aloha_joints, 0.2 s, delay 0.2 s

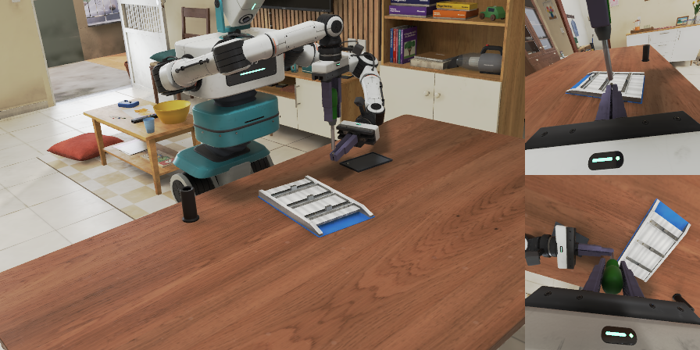R joints 107 0 -86 78 -75 97 -112, 420 71 219, 1 0 -100, 21 -98 0, 35. L joints 46 66 -75 110 158 -32 77, 418 81 88, 20 -95 -23, -98 -21 1, 2. Torso joints 282. Base. Camera 1553 -1097 722, -73 57 -39, 64 77 -7
[0.796, 1.150, -1.311, 1.915, 2.766, -0.554, 1.344, 0.01, 1.862, -0.008, -1.506, 1.356, -1.302, 1.687, -1.963, 0.27, 0.282, 0.000, 0.000, 0.000]

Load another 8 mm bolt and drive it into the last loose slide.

[0.796, 1.150, -1.311, 1.915, 2.766, -0.554, 1.344, 0.00, 1.845, -0.001, -1.517, 1.375, -1.315, 1.670, -1.956, 0.00, 0.282, 0.000, 0.000, 0.000]
